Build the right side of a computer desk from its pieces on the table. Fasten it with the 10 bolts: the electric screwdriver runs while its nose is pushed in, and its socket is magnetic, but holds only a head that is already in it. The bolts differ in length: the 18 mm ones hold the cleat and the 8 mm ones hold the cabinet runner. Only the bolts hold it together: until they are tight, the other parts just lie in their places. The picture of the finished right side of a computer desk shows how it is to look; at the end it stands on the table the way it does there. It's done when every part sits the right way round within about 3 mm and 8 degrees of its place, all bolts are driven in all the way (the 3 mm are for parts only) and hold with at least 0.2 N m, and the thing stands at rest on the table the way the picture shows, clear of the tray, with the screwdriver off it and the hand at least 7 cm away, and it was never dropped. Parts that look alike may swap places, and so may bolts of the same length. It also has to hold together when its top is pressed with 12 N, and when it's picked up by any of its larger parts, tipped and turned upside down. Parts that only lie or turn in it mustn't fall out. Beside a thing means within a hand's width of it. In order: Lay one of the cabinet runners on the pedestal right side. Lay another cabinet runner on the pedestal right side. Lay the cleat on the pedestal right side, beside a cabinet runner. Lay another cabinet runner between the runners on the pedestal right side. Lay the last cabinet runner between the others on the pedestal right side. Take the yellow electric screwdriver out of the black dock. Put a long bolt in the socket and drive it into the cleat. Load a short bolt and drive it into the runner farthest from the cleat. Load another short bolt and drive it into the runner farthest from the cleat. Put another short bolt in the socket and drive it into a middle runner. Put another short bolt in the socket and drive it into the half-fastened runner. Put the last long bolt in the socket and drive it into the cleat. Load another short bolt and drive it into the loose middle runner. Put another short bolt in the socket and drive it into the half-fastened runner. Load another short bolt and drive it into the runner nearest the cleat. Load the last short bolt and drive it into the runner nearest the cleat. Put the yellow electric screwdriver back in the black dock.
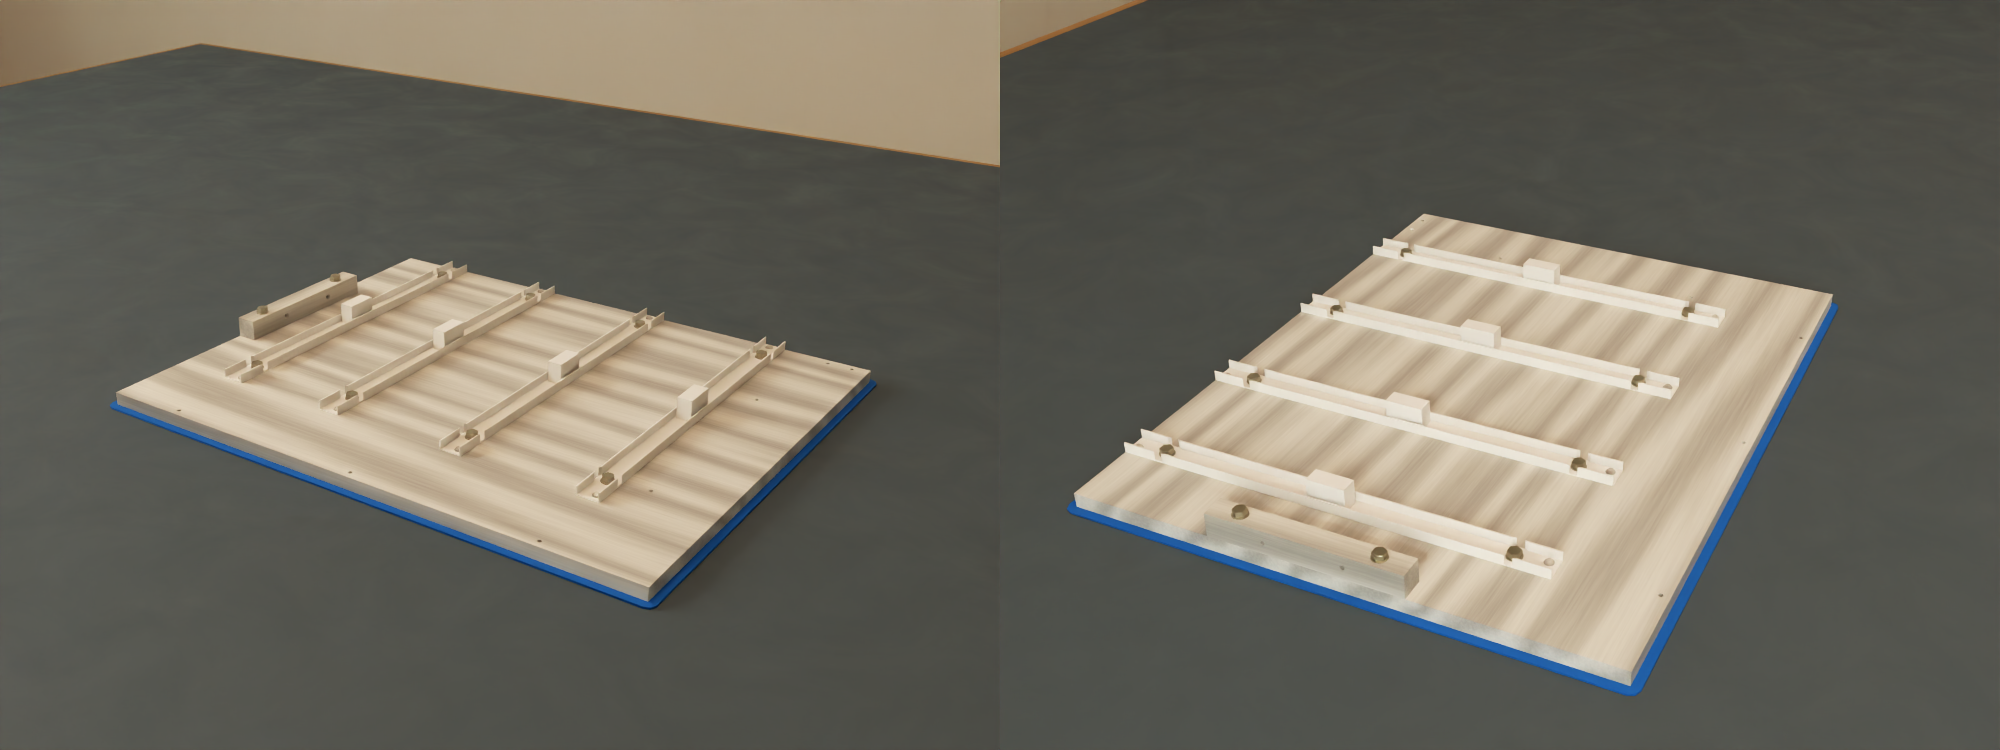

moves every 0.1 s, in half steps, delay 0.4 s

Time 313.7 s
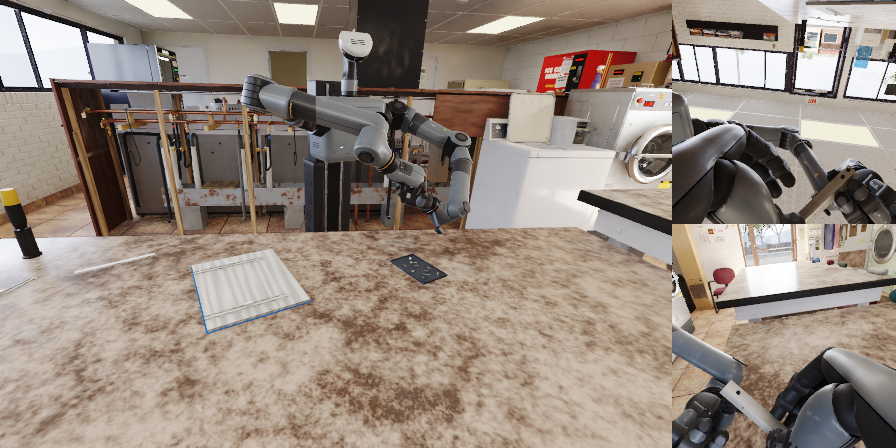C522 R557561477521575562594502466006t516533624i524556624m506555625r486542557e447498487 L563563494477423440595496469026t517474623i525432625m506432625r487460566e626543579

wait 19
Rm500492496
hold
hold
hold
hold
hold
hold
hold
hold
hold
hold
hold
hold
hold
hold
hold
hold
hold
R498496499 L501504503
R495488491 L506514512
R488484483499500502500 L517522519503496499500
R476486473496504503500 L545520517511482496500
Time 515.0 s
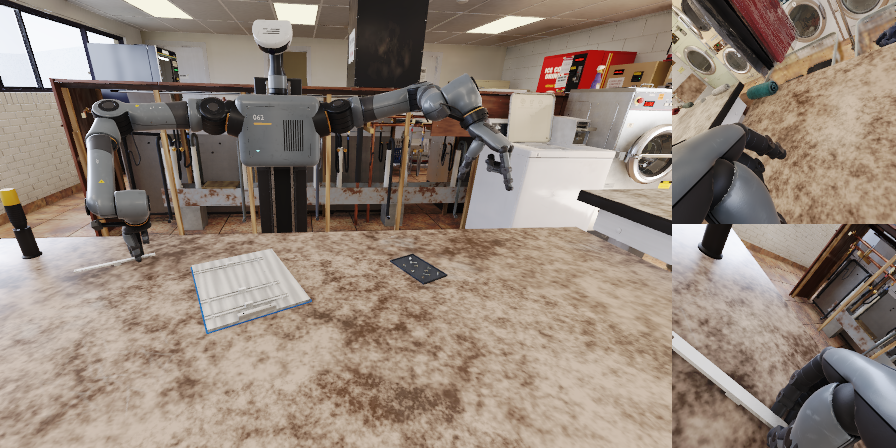C522 R350614462500600500441500580007t517536623i525559624m506559625r486543556e330517503 L592542437500600500429500571071t517513622i529394624m506456575r487460566e574497547

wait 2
R500494500 L496500500502498501500t500488502i499504501
R502478501 L487504498505496504500t500484501i499510501
R504458502 L477510498510494507500t500483496i499511501
R504440502 L463518498516488512500t501486490i499512497
R516432499497498496500 L450524498521484517500t501487486i499512492
R541440493491492491500 L439530497523482520500t500489489i499513486
R564454491484486488500 L431534495524480523500t499490494i499511488
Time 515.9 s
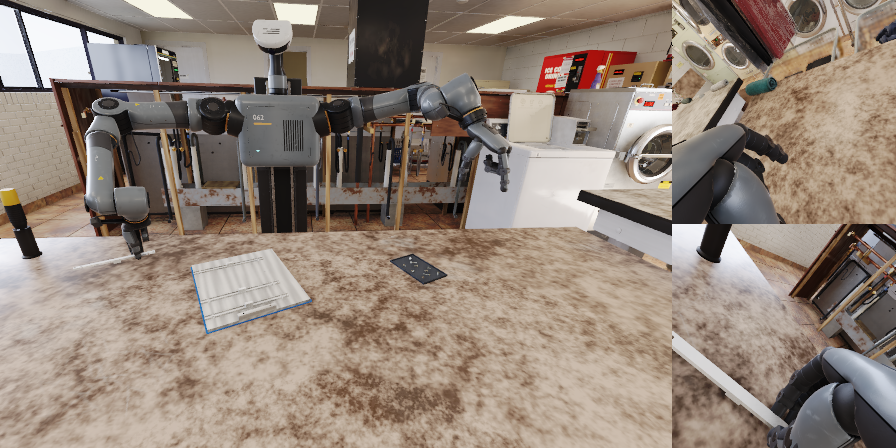C522 R351609462500600500441500580007t517536623i525559624m506559625r486543556e329515504 L589543437497600504427495569051t517497622i528404625m506456575r487460566e574497544

R582470491477484482500 L429534495525480526500t500491498i499510493
R594482490475482479500 L431532495525480526500t500495499i499510497
R598488490475480479500 L431534495523480527500i499506499
R600490491476478477500 L431536495522480528500i499506500
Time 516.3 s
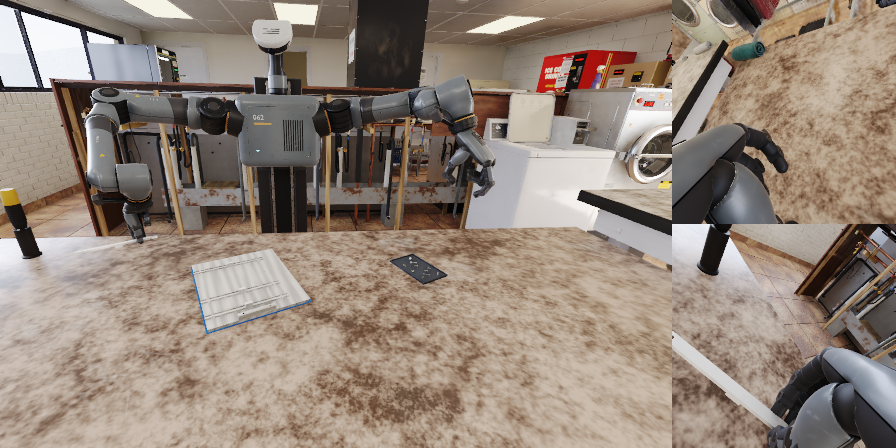C522 R359596461506600493436509576007t517536623i525559624m506559625r486543556e328508508 L575550437480596519421473555027t517482608i527422612m506456575r487460566e573501534

R597492492476478475500 L433536496522478528500i500505500e484514459
R597494494479480474500 L435536497519478529500t500499500
R595494493479480474500 L435536497518480531500t500497500
R595496493478480472500 L434540499518480531500t500498500
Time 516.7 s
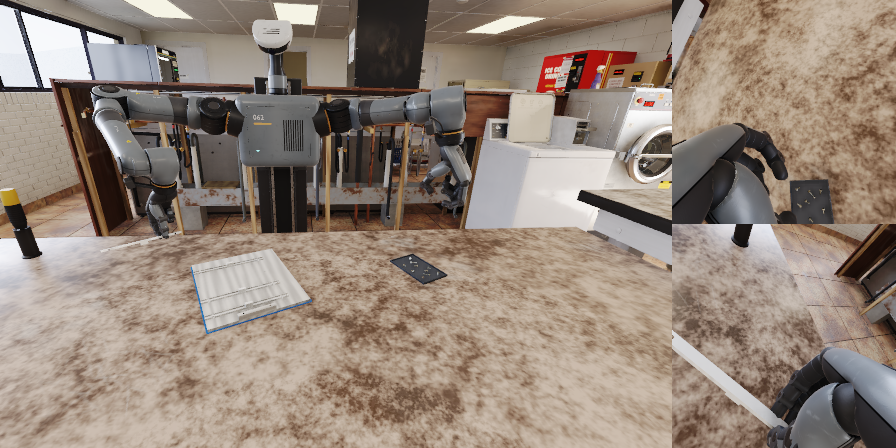C522 R382593459524594476429533562007t517536623i525559624m506559625r486543556e328507507 L559557436457585530422448536017t517477607i526431609m506456575r487460566e571506523

R593496492481478471500e506512483 L434538499516480532500t501497499i500504498m500500498r500500499
R591496491483478472500 L435538502513478533500t501493498i500507497m500500497r500500497
R595496488481480471500 L432536503511478532500t500499500i500499500m500500501r500500501
R597498487484480470500 L433536501511480532500m500500501
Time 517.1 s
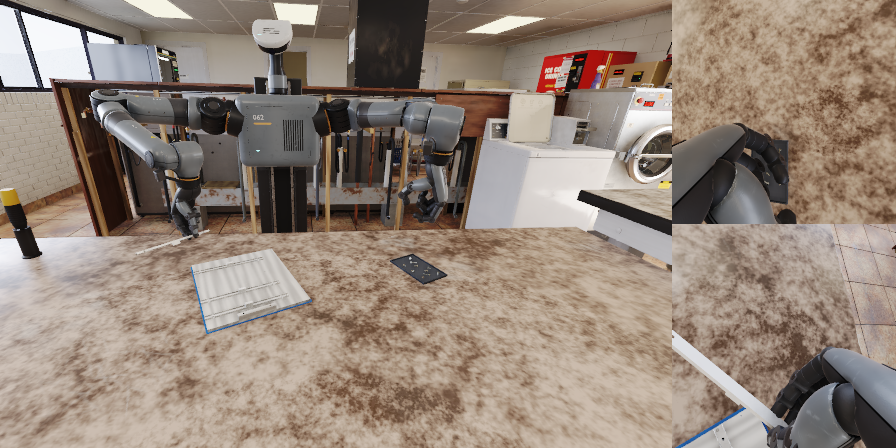C522 R404591457546583467430556543007t517536623i525559624m506559625r486543556e330511503 L544565436434568533433427515013t517475607i526435609m506456575r487460566e568511516

R596498485484478468500t502513496 L434536499510480534500r500500502
R595498484486478469500 L434538499508478535500i500498501
R596500486487480467500 L431540500508478535500
R596500489489480468500e528544469 L431538500506480534500
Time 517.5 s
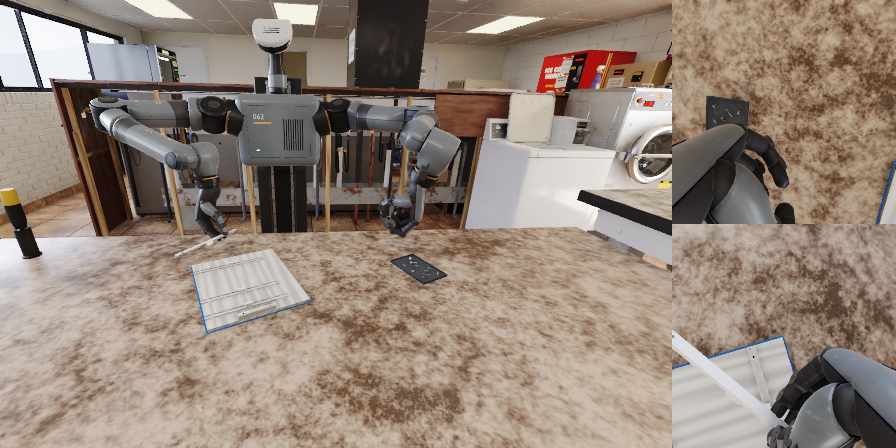C522 R426590455568566467439575524007t517536623i525559624m506559625r486543556e333517497 L528572436415546526452412498009t518472607i525437608m506456575r487460567e567517514

R599498488489480468500 L434534503503482530500e499532506
R602496487492480467500 L438530503501484525500
R600498491492480465500 L441524502501488521500
R596500491494480466500 L443518503501492516500
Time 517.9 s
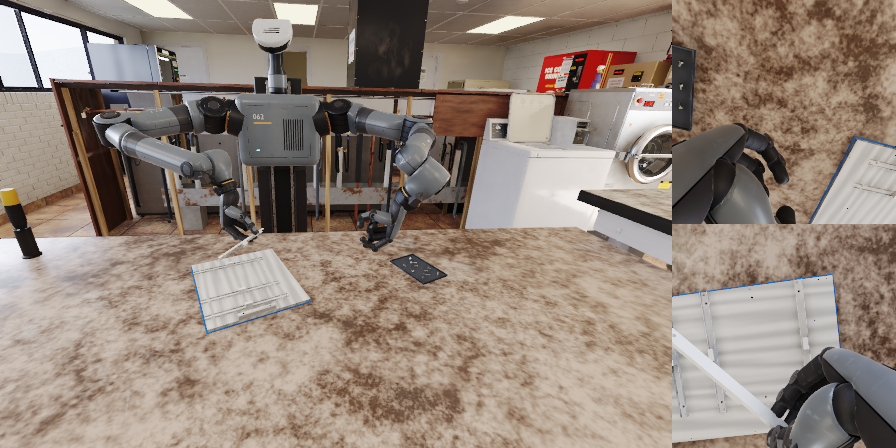C522 R448588452586544474456590508007t517536624i525559624m506559625r486543556e338527491 L512580435403520513478403487011t518473607i526435609m506456575r487460567e566525514

R589498486495480469500 L448510501500494509500
R577498484495484473500 L454504502
R554502489498488481500 L468500502
R532504493499492488500 L479498503
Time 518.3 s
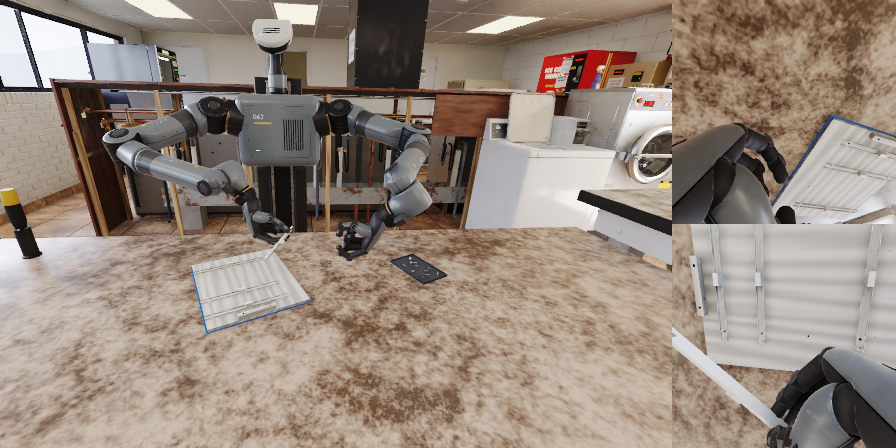C522 R471586451597519487480598498007t517536624i525559624m506559625r486543556e348539485 L499585435400504504495401484011t518473607i526435609m506456575r487460567e565531515

R513502495499498493500
hold
hold
L500500500
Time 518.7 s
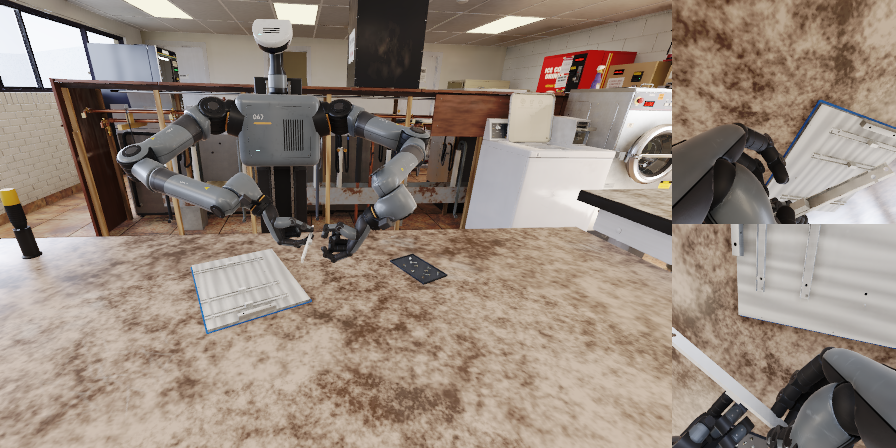C522 R484586449600504497496600495007t517536624i525559624m506559625r486543556e356548483 L491586435400503503497401484011t518473607i526435609m506456575r487460567e564533514

hold
hold
hold
Rt501512496
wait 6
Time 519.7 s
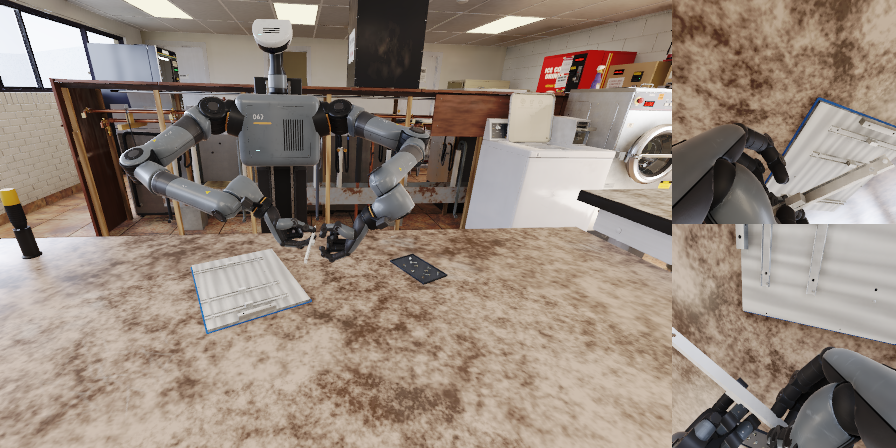C522 R484586448600503496497600495007t517535623i525559624m506559625r486543556e356549483 L491586435400503503497401484011t518473607i526435609m506456575r487460567e564533514

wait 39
L490504502499502502500
L481508502500504504500
L479508501502504505500
L479506501
L482504500499502502500
L487500500
hold
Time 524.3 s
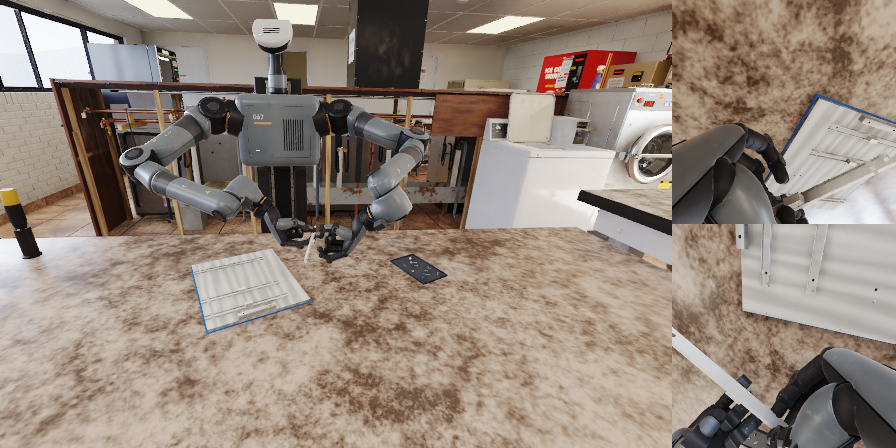C522 R484586448600503496497600495007t517535623i525559624m506559625r486543556e356549483 L488587436400501505498401484011t518473607i526435609m506456575r487460567e563534513

hold
L499500502
hold
hold
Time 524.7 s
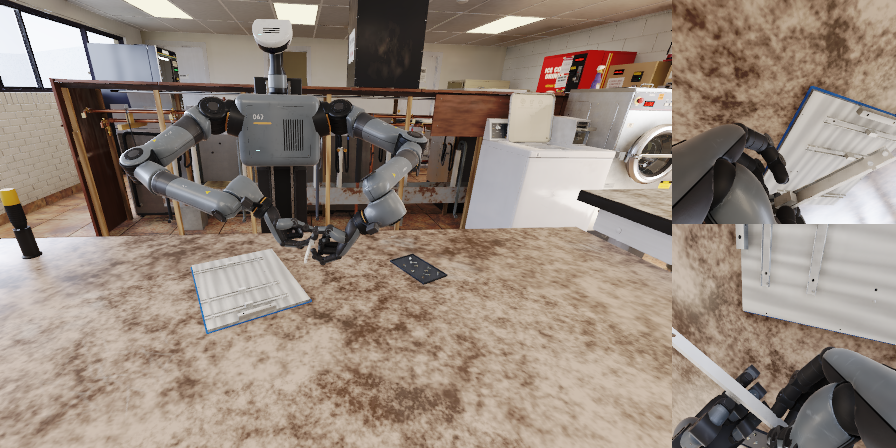C522 R484586448600503496497600495007t517535623i525559624m506559625r486543556e356549483 L485587436400499506500401484011t518473607i526435609m506456575r487460567e562535512

hold
hold
hold
hold
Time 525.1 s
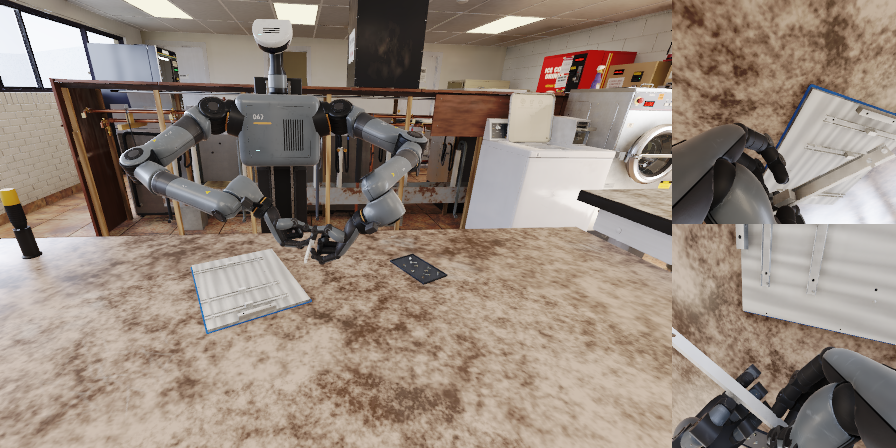C522 R484586448600503496497600495007t517535623i525559624m506559625r486543556e356549483 L485587436400500506500401484011t518473607i526435609m506456575r487460567e562535512

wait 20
Lt500497501i500504500
Lt500496501i500505500
Lt500496500i500505500
Li500505500
Lt500498500i500505500
Li500505500
Lt500497500i500505500
Lt500500499i500501500
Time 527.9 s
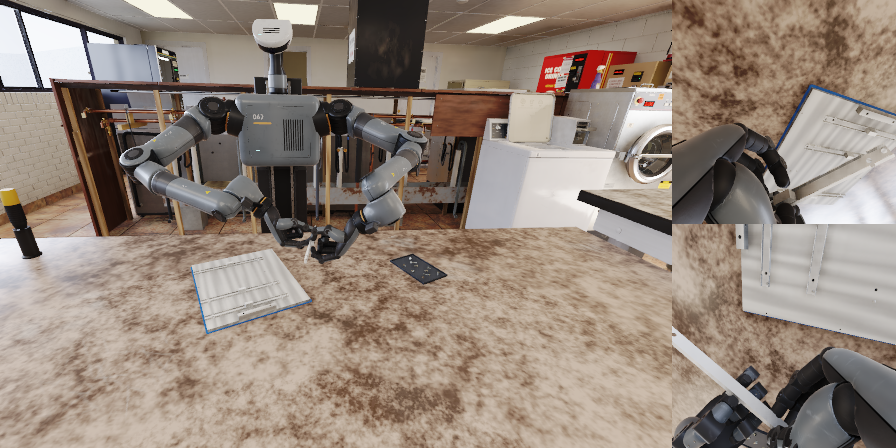C522 R484586448600503496497600495007t517535623i525559624m506558625r486543556e356549483 L485587436400500506500401484005t518469608i525439609m506456575r487460567e562535512

Lt500498498i500502498r500500499
Lt500497498i500503497m500500497r500500497
hold
Lt501495499i500505498m500500497r500500497
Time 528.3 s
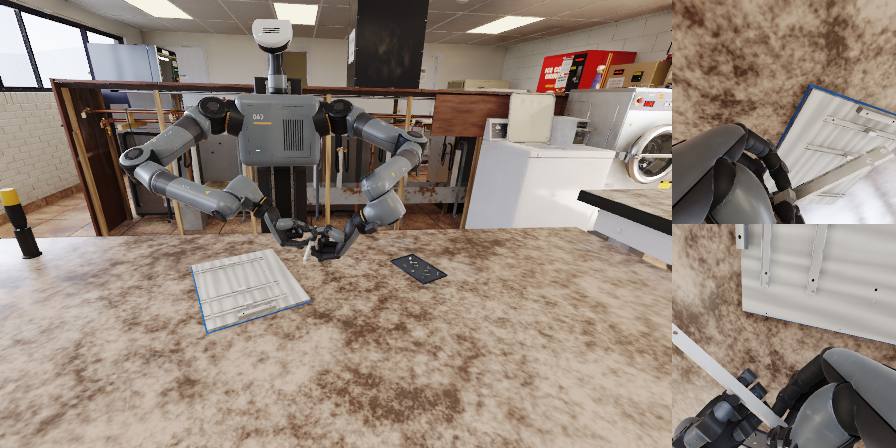C522 R484586448600503496497600495007t517535623i525559624m506558625r486543556e356549483 L485587436400500506500401484000t517468608i525445610m506456575r487460567e562535512

Lt501494498m500500497r500500497
Lm500500497r500500497
Li500506497m500500497r500500497
Lm500500497r500500497
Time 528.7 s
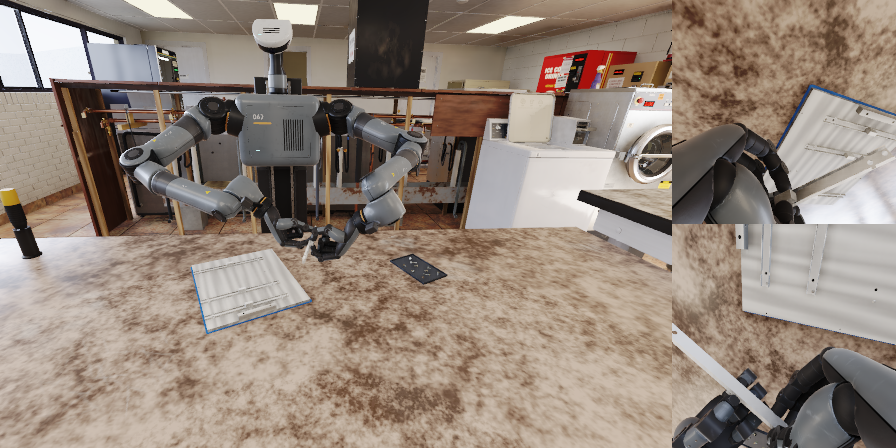C522 R484586448600503496497600495007t517535623i525559624m506558625r486543556e356549483 L485587436400500506500401484000t517468607i525445609m506456572r487460564e562535512

Lm500500497
Rt501511496i500494498m500494497 Lm500500497r500499498
Rt500505499i500498500m500497499 Lm500500497
Rt500499500i500501500m500501500 Lm500499498r500499499
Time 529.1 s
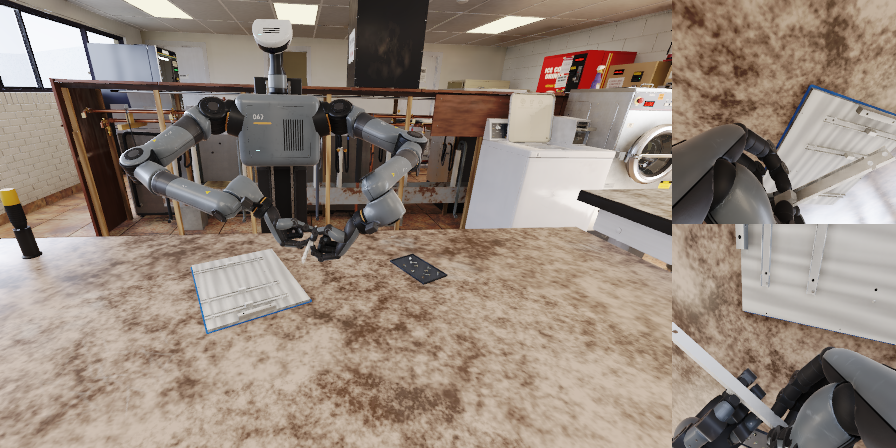C522 R484586448600503496497600495007t517535624i525559624m506558625r486543556e356549483 L485587436400500506499401484000t517467608i525445609m506456568r487460560e562535512

Ri500501500 Lr500499499
Rt500499500i500502500m500502500 Lm500499499r500499499
Rt500499500m500502500 Lr500499499
Lr500499499
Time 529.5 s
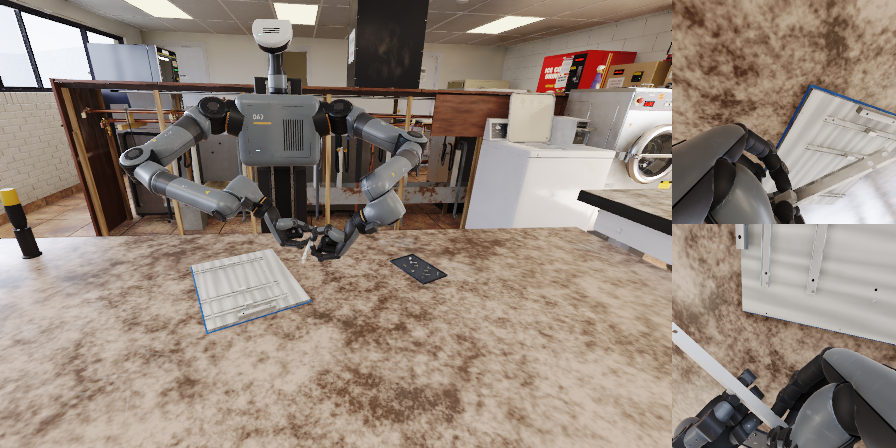C522 R484586448600503496497600495008t517535624i525560624m506559625r486543556e356549483 L485587436400500506499401484000t517467608i525445609m506456564r487459558e562535512

hold
Rt500499500r500499504
Rt500493500i501506500m500506500r500499505
Rr500499505
Rm500505500r500499505
Rr500499505
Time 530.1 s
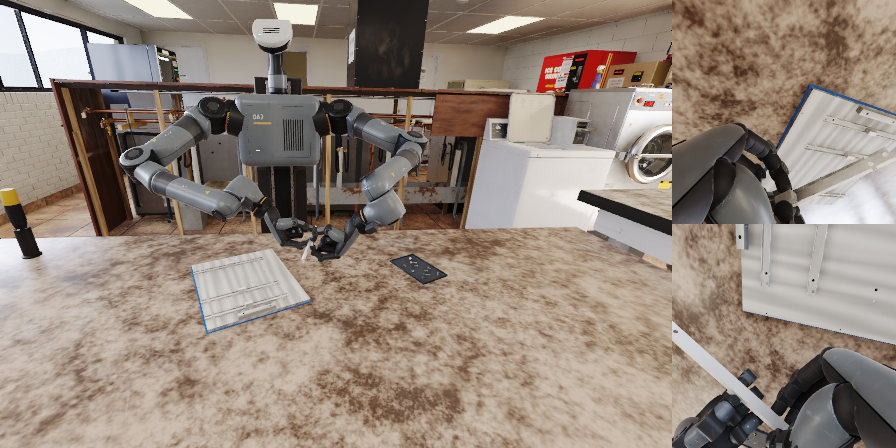C522 R484586448600503496497600495013t516533624i525562624m506562625r486543556e356549483 L485587436400500506500401484001t517467608i525445609m506455563r486457556e562535512

Rr500499504
hold
R496500500
R489498499
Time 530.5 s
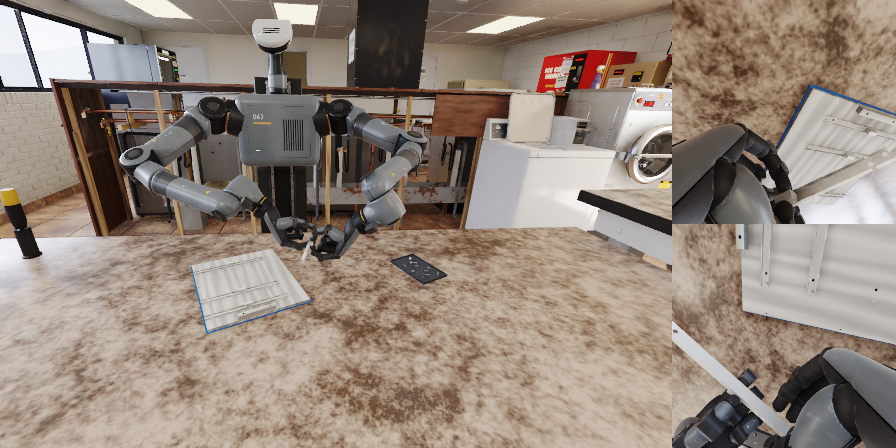C522 R484586448600503496497600495025t516526624i525568624m506568625r487541563e356549483 L485587436400500506500401484001t517467608i525445609m506455563r486457556e562535512

R478498500
R468500502
R466500501
R470498501
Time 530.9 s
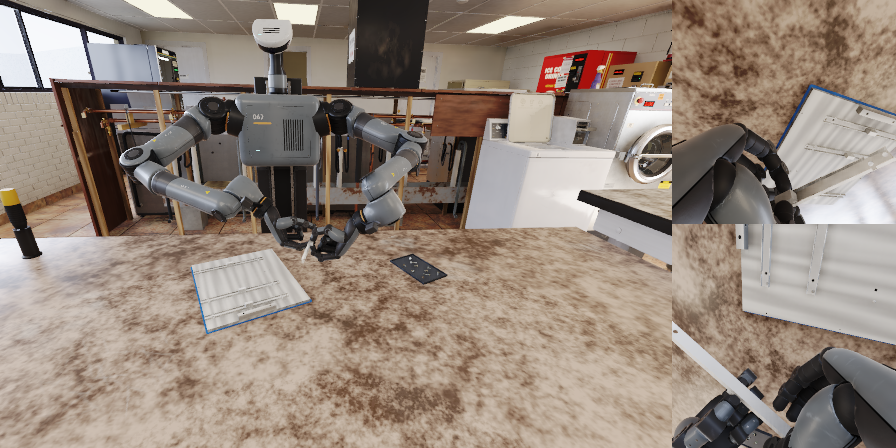C522 R484586448600503496497600495026t516526624i525568624m506568625r487540566e355549483 L485587436400500506500401484001t517467608i525445609m506455563r486457556e562535512

R482500500
R494500499
Lt501494498
Li500506496
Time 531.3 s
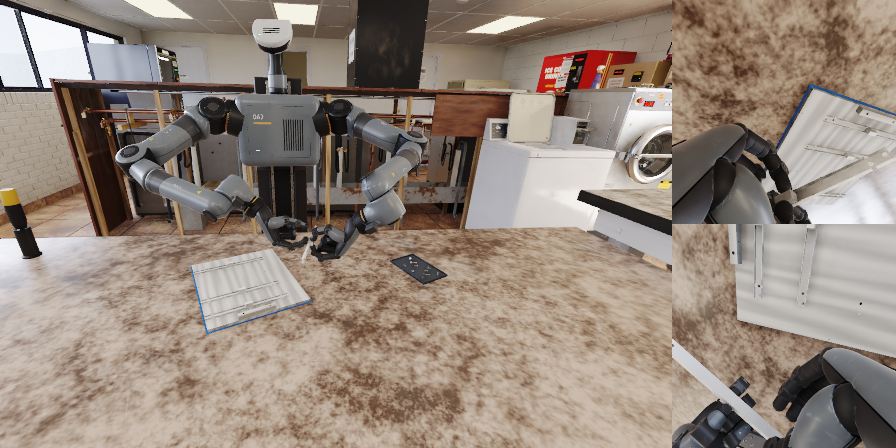C522 R477585448600503496497600495026t516526624i525568624m506568625r487540566e350547487 L485587436400500506500401484001t517467608i525445609m506455563r486457556e562535512

hold
hold
hold
hold
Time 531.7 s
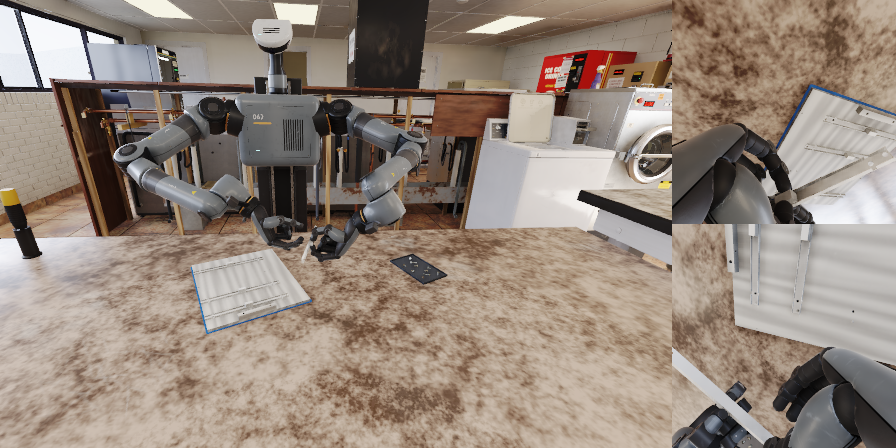C522 R475585448600503496497600495026t516526624i525568624m506568625r487540566e349547488 L485587436400500506500401484001t517467608i525445609m506455563r486457556e562535512

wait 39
R497500501 L502500501
R486500502 L511498501
R469498500499498502500 L519498498
R444496495500494509500 L511500496499506488500
R424494487501490516500 L495502497499516475500e490474471
